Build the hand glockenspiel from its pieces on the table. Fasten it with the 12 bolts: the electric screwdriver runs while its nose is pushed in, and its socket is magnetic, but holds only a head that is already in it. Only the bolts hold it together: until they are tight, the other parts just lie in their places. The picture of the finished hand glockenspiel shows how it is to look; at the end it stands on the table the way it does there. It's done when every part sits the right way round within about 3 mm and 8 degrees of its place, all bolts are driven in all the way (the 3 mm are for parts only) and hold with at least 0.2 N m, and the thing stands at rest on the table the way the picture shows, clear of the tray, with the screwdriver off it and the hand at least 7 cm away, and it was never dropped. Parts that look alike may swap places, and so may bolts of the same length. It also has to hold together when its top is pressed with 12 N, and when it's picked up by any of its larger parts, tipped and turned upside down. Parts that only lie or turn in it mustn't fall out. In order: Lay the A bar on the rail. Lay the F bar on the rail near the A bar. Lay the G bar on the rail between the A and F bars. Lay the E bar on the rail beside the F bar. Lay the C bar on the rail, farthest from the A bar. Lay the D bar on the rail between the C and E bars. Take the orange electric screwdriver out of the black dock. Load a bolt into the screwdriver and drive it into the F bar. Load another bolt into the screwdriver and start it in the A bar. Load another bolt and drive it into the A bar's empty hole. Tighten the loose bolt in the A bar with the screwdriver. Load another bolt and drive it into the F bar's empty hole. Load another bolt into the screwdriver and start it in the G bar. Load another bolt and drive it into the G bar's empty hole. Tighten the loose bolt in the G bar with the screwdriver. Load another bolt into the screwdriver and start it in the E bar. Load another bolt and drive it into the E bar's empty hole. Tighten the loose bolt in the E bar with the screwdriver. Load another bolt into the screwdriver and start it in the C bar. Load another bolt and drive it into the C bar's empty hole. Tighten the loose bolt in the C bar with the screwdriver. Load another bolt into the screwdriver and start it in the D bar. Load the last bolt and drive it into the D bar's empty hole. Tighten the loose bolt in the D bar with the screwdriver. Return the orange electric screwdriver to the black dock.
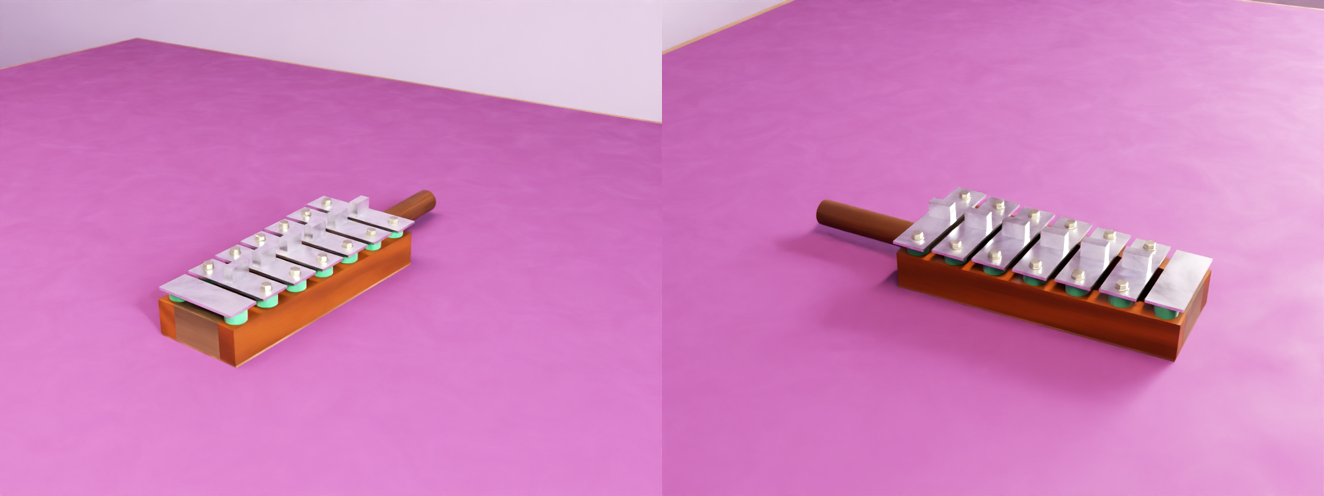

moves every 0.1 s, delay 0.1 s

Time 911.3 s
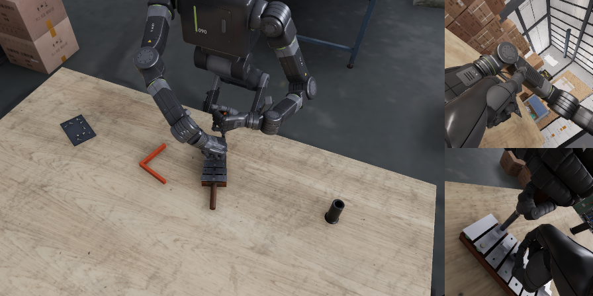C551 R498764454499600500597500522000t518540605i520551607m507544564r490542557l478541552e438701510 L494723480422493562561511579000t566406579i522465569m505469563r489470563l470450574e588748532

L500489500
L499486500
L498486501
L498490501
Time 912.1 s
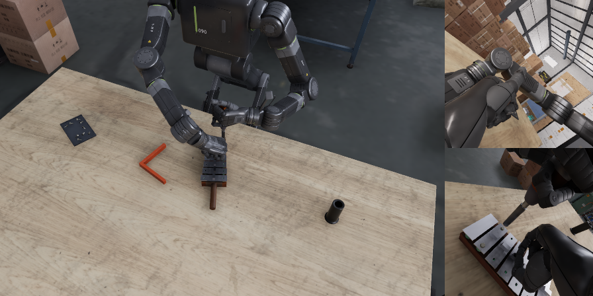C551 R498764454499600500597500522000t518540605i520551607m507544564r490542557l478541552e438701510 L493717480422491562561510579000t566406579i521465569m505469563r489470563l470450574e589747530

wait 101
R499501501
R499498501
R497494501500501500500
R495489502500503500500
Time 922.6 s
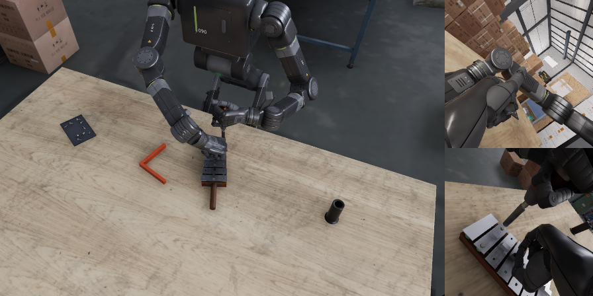C551 R498764454499600500597501522000t518540605i520551607m507544564r490542557l478541552e437701510 L493717480422491562561510579000t566406579i521465569m505469563r489470563l470450574e589747530

R491487502500507499500t500502499m500500501
R486489504501512499500t500498500i500502499m500500504r500500502l500500502
R480493505501516499500t500494501i499508500m500499507r500498506l501498505
R478496506501518499500t500492501i499510500m500499508r500499505l500499504
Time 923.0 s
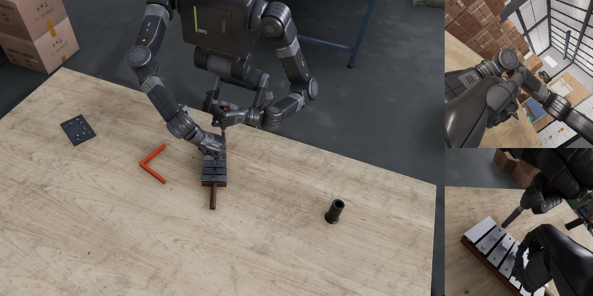C551 R494760455500600501599500510000t518539605i520552607m507544567r490542558l478541553e426700512 L493717480422491562561510579000t566406579i521465569m505469563r489470563l470450574e589747530

R477498507502520498500m500500506e461498513
R477498508502520498500i499504501r500500502l500500502
R476498508502520499500r500500502
R476498508502520499500i499501500r500500502
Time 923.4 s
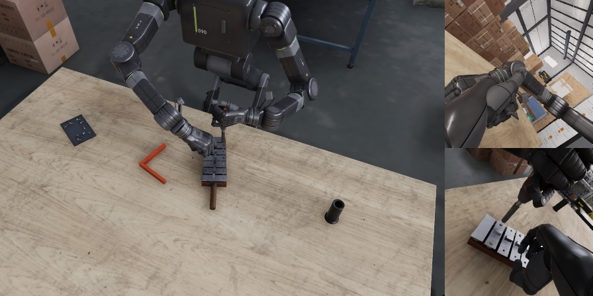C551 R485759457503600503598498482005t518532606i518561608m507544574r490541563l478540557e411699518 L493717480422491562561510579000t566406579i521465569m505469563r489470563l470450574e589747530

R476499507502520499500r500500502l500500501
R475498507501521499500
R475498507501521499500l500499501
R475499508502521499500
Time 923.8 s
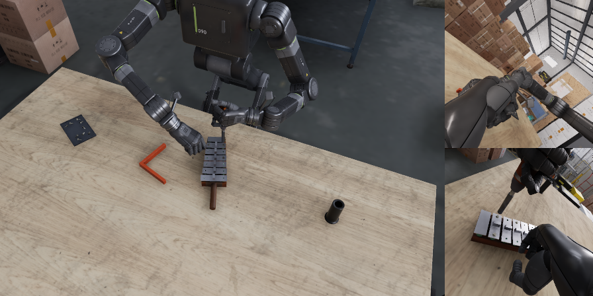C551 R475759460505600504589498455006t518532606i518562608m507544574r490541566l478540559e399697525 L493717480422491562561510579000t566406579i521465569m505469563r489470563l470450574e589747530

R475499508502520498500e478490517
R475499507502520498500
R475499507501520499500
R475500509502521499500
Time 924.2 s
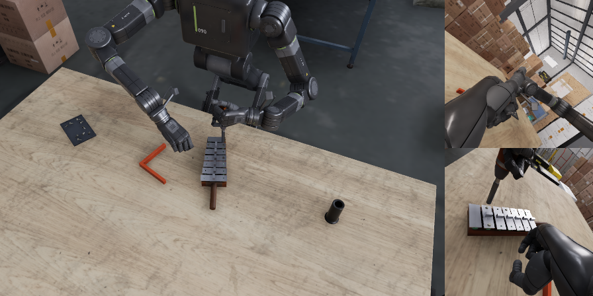C551 R465759462508600505573497431006t518532606i518562608m507544574r490541566l478539559e390693532 L493717480422491562561510579000t566406579i521465569m505469563r489470563l470450574e589747531

R474499509502521499500
R475498507502521499500
R476498507502520499500
R477498507502520499500
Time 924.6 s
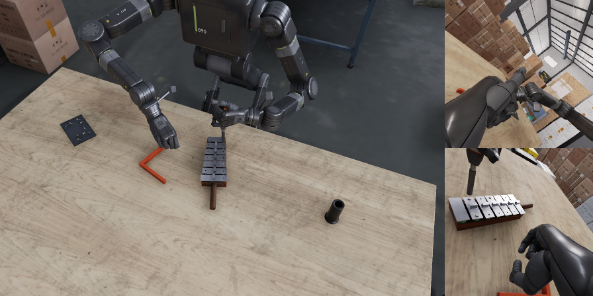C551 R455759465511599504550498413006t518532606i518562608m507544574r490541566l478539559e384693540 L493717480422491562561510579000t566406579i521465569m505469563r489470563l470450574e589747531

R477499507501520499500
R477500507501521499500
R476500507501521499500
R476501507500520499500e491505516
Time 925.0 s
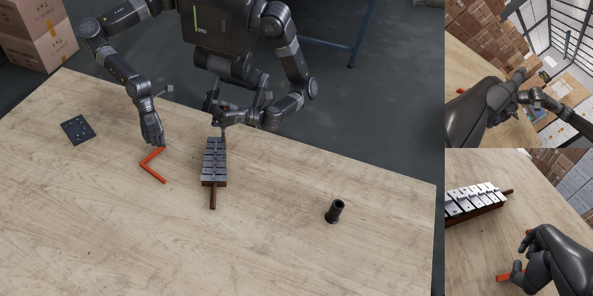C551 R446759468514599502523499403006t518532606i518562608m507544574r490541566l478539559e379695548 L493717480422491562561510579000t566406579i521465569m505469563r489470563l470450574e589747531

R476501507499520499500
R476501507499520499500
R475500507498521499500
R476501507498521499500
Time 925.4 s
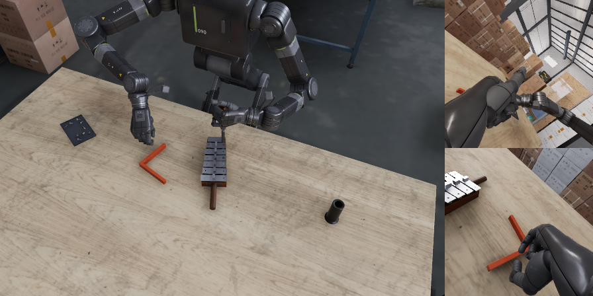C551 R436759470516599497494498400006t518532606i518562608m507544574r490541566l478539559e376698555 L493717480422491562561510579000t566406579i521465569m505469563r489470563l470450574e589747530

R476501508498521498500
R477501507499520499500
R478501508499520499500e497503511 L500499500
R478501509498520499500
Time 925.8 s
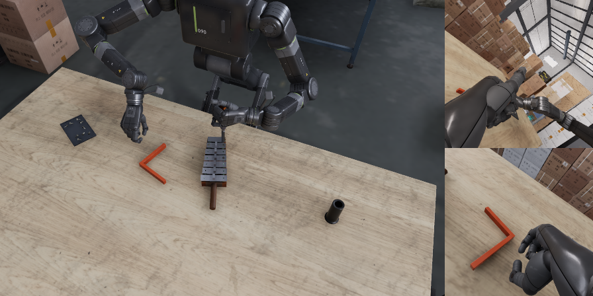C551 R426760473516598490466496406006t518532606i518562608m507544574r490541566l478539559e375701560 L493717480422491562561510579000t566406579i521465569m505469563r489470563l470450574e589747530

R477502509498520499500
R476502508499520499500
R475501506499520499500
R475501507498521499500
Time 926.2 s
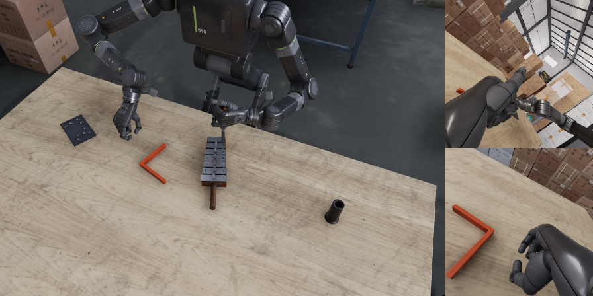C551 R416760476514598483440495420006t518532606i518562608m507544574r490541566l478539559e374703565 L493717480422491562561510579000t566406579i521465569m505469563r489470563l470450574e589747530

R476501507498521499500
R477502508498520499500e499501504
R477501507498520499500
R477501508499520499500
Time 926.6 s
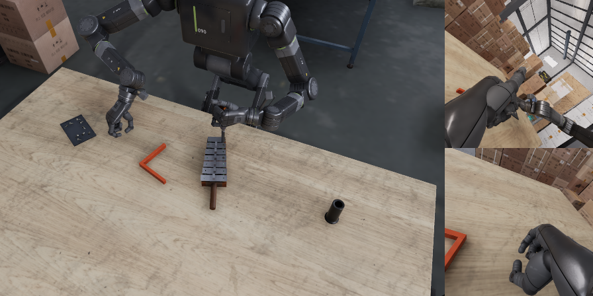C551 R406761478510597477420494440006t518532606i518562608m507544574r490541566l478539559e374704567 L493717480422491562561510579000t566406579i521465569m505469563r489470563l470450574e589747530

R477501508499520499500
R477502507499521499500
R477502507498521499500
R477502507498520499500
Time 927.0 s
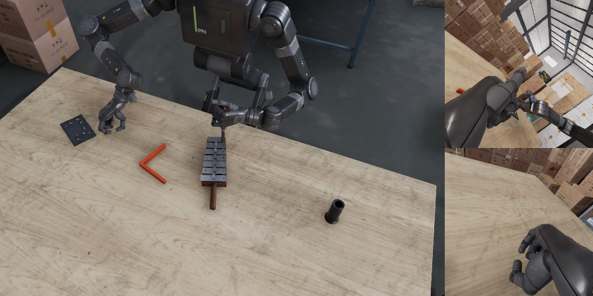C551 R396762481504596473406495466006t518532606i518562608m507544574r490541566l478539559e375706568 L493717480422491562561510579000t566406579i521465569m505469563r489470563l470450574e589747530

R476502507498520499500
R477501507499520499500e501500498
R477500506499521499500
R477500505498521499500
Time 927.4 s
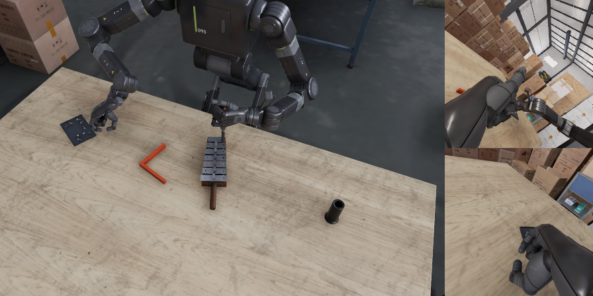C551 R386763484498596471400496494006t518532606i518562608m507544574r490541566l478539559e375707567 L493717480422491562561510579000t566406579i521465569m505469563r489470563l470450574e589747530

R478501506498521499500
R479501507499520499500
R478501506499520499500
R478502505498520499500
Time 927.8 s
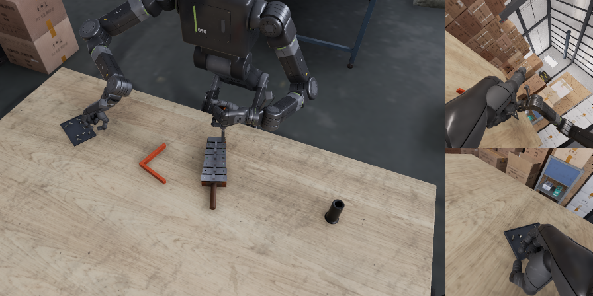C551 R377763486491595470403498523006t518532606i518562608m507544574r490541566l478539559e376709566 L493717480422491562561510579000t566406579i521465569m505469563r489470563l470450574e589747530

R478504505498520499500e502502494
R480506506498520500500
R481508505499520501500
R484512504499519501500
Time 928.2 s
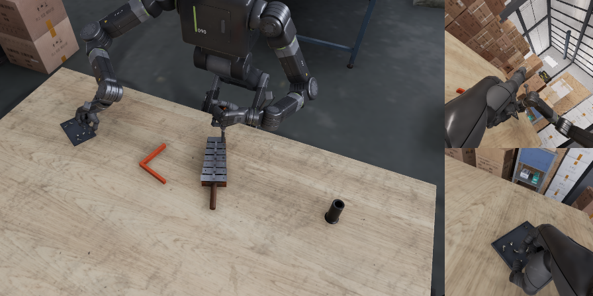C551 R368766489483594471413500550006t518532606i518562608m507544574r490541566l478539559e378710564 L493717480422491562561510579000t566406579i521465569m505469563r489470563l470450574e589747530

R487514503499516501500
R492514503499512501500
R495512502499508500500
R498508502
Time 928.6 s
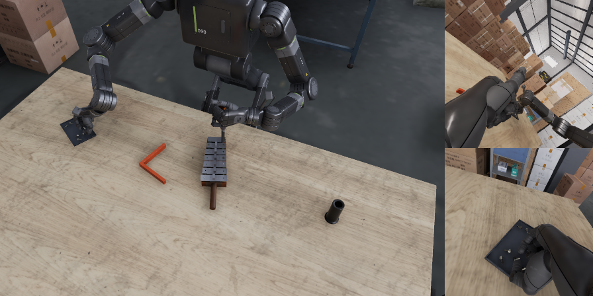C551 R363771490477594474425500567006t518532606i518562608m507544574r490541566l478539559e381714561 L493717480422491562561510579000t566406579i521465569m505469563r489470563l470450574e589747530

R499504502
hold
R500500501
hold
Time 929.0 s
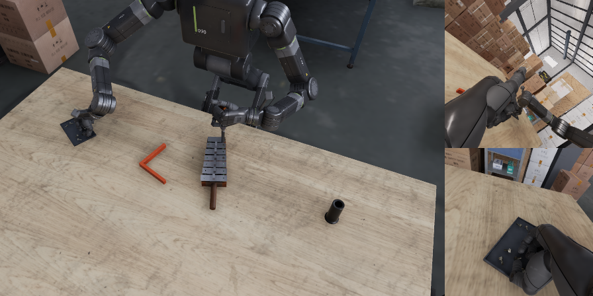C551 R362773490477594474426500568006t518532606i518562608m507544574r490541566l478539559e381714561 L493717480422491562561510579000t566406579i521465569m505469563r489470563l470450574e589747530

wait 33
R501501500
R501502501
R501504501501500500500
R500505501
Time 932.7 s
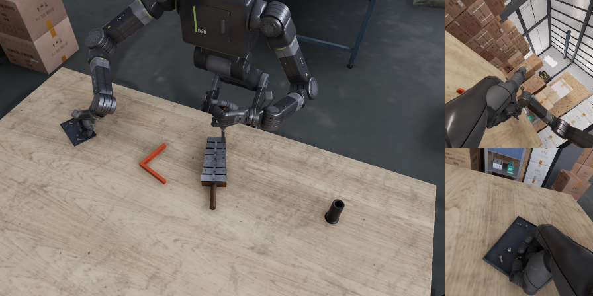C551 R362775491476594474426500568006t518532606i518562608m507544574r490541566l478539559e381715561 L493717480422491562561510579000t566406579i521465569m505469563r489470563l470450574e589747530

R500505501
R500503501
R500501500
hold
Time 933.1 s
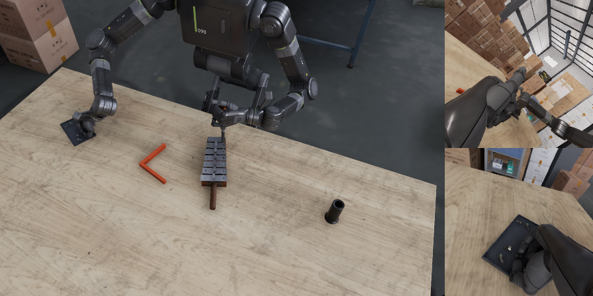C551 R362776491477594475426500568006t518532606i518562608m507544574r490541566l478539559e382715561 L493717480422491562561510579000t566406579i521465569m505469563r489470563l470450574e589747530

hold
Rt500501500i500498500
Rt500505500i501495500
hold
Ri501495500
Ri500495500
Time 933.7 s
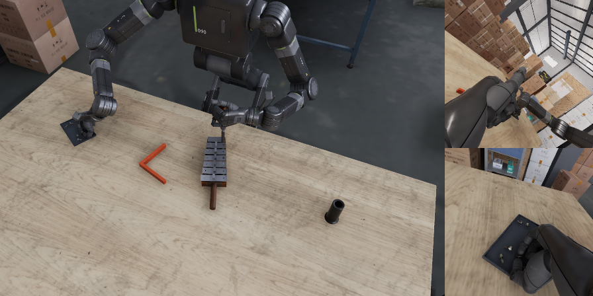C551 R362776491477594475426500568000t518536606i519557608m507544574r490541566l478539559e382715560 L493717480422491562561510579000t566406579i521465569m505469563r489470563l470450574e589747530

Ri500495500
Rt500497500i500499500
Rt500500499i501498498m500500499r500500499
Rt500503499i501496498m500500497r500500497l501500497
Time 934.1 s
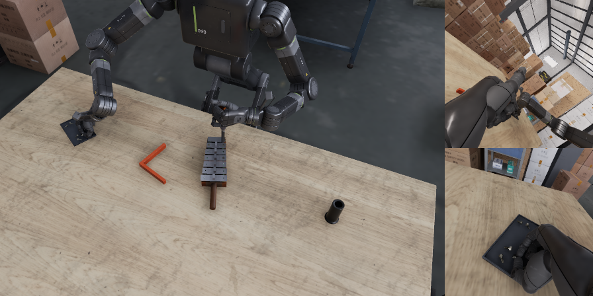C551 R362776491477594475426500568000t518536606i519554608m507544574r490541566l478539559e382715560 L493717480422491562561510579000t566406579i521465569m505469563r489470563l470450574e589747530

hold
Rt500503499m500500497r500500497
Rt500503499i500497499m500500497r500500497l501501498
Rt500504498m500500497l501501498
